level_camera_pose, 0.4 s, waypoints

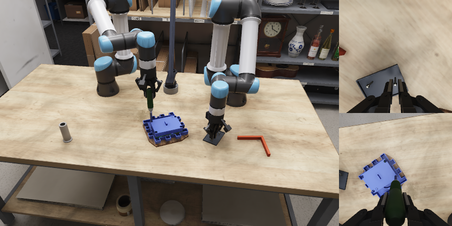R -100 677 1055, 1 100 -2, -96 1 26, 30. L 220 866 963, -1 100 1, -82 0 -58, 11. Camera 917, 0 60 80, 100 0 0
R475669514501600498404501526030 L555717491499600501418500442011

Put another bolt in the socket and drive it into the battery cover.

R475670514501600498404502526010 L555717491500600501418500442011
